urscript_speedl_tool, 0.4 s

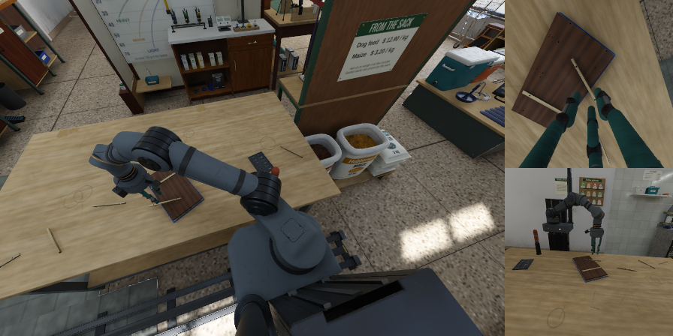R -442 705 319, -1 100 1, 50 1 -86, 34. Base. Camera 804, 0 83 56, 100 0 0

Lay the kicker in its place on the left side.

speedl(in_tool([0.010, -0.007, 0.013, -0.02, 0.00, 0.44]), a=5)
rq_move(188)
set_base([0.000, 0.000, 0.000])
